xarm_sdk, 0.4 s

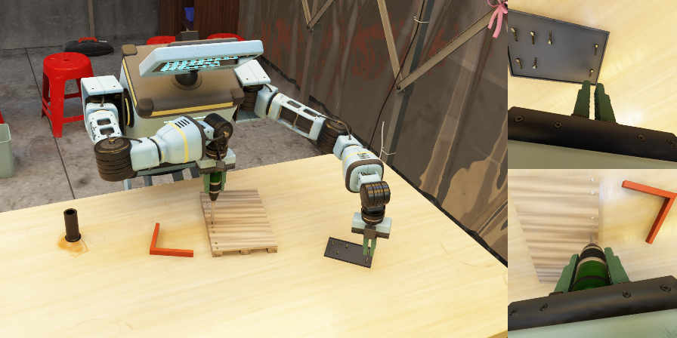R 361 16 173, 1 0 -100, 0 -100 0, 38. L 665 412 53, 9 8 -99, 69 72 12, 9. Base. Camera 1657 -544 1150, -74 40 -54, 42 90 9
right.set_servo_cartesian([361.2, 15.8, 172.6, -179.9, -0.3, -0.1])
right.set_gripper_position(291)
left.set_servo_cartesian([665.0, 412.2, 53.1, 173.3, 0.4, 136.1])
left.set_gripper_position(66)
base.move(0.0, 0.0, 0.0)

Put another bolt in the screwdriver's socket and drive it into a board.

right.set_servo_cartesian([362.0, 15.9, 168.5, -179.9, -0.2, -0.1])
right.set_gripper_position(2)
left.set_gripper_position(67)
